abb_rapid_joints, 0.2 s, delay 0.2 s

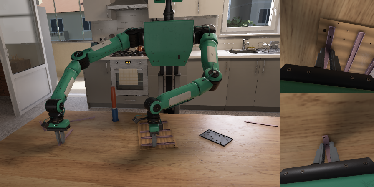R joints 66 50 -97 50 -85 60 -4, 641 -570 13, 0 0 -100, 6 -100 0, 14. L joints 57 2 -80 59 -123 80 -21, 622 -55 21, 0 0 -100, -98 -20 0, 14. Torso joints 722. Base. Camera 1550 51 606, -93 -17 -32, -17 99 -4
T_ROB_R: MoveAbsJ [65.7,50.4,-97.4,50.2,-85.2,60.1,-3.7], vmax, fine, tool0;
T_ROB_R: g_MoveTo 13.6;
T_ROB_L: MoveAbsJ [57.0,1.6,-80.2,58.8,-123.0,80.0,-21.3], vmax, fine, tool0;
T_ROB_L: g_MoveTo 13.5;
Set_torso [721.8];
Set_base [0.0,0.0,0.0];

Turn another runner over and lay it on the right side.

T_ROB_R: MoveAbsJ [68.0,52.6,-97.5,54.2,-86.3,62.0,-1.7], vmax, fine, tool0;
T_ROB_R: g_MoveTo 11.4;
T_ROB_L: MoveAbsJ [57.0,1.5,-80.2,58.8,-123.0,80.1,-21.3], vmax, fine, tool0;
T_ROB_L: g_MoveTo 23.5;
